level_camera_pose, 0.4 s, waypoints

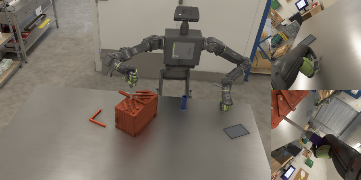R 9 926 1290, 33 24 -91, 91 19 38, 0, tips 35 62 103, 20 35 71, 5 35 70, -9 31 65, -21 38 55. L 645 1308 1501, -17 98 -12, -9 10 99, 1, tips 18 -35 107, 18 -59 108, 6 -44 74, -10 -40 66, -21 -39 59. Base. Camera 2090, 1 60 80, 100 -1 0
R502731573533524409591519538000t500500500i500500500m500500500r500500500l500500500 L661827625483598488491510599001t500500500i500500500m500500500r500500500l500500500 B500500500

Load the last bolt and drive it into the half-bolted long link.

R502731573533525409591519538000t499502499i502510484m499508488r499511486l501500500 L662827626480596481440503580000
